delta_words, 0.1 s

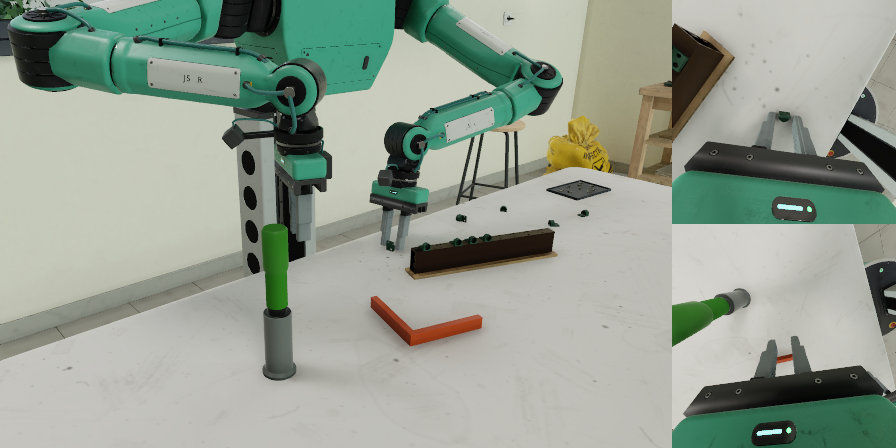R -51 330 822, 0 100 1, -33 -1 94, 21. L 120 484 1137, -11 99 -13, -79 0 62, 25. Base. Camera 500, 0 36 93, 100 0 0

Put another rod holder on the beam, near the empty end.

R right 0 L right 0 close 25 B500500500
